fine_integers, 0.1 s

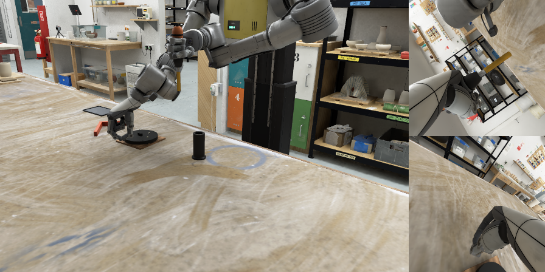R 711 -61 47, 1 0 -100, 84 -55 1, 0, tips 19 46 122, 19 58 123, 7 48 68, -11 46 61. L 665 181 348, 69 72 -6, -72 70 5, 0, tips 22 -64 115, 22 -41 73, 6 -40 72, -10 -37 66. Base. Camera 1307 857 457, -69 -63 -35, -67 74 1
71065,-6137,4718,27556,14936,89,0,1887,4598,12249,1948,5753,12322,728,4816,6805,-1100,4635,6052,66490,18145,34809,-6190,15561,6477,0,2249,-6402,11522,2159,-4067,7266,632,-3994,7216,-1024,-3697,6588,0,0,0

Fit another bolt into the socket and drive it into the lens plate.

71151,-6111,5641,27557,14916,50,0,1987,5199,11950,2051,5264,12047,728,4812,6792,-1099,4643,6054,66474,18150,34827,-6214,15613,6458,0,2447,-7106,11051,2160,-4962,6067,594,-4986,6358,-1112,-4484,5967,-2,-13,1
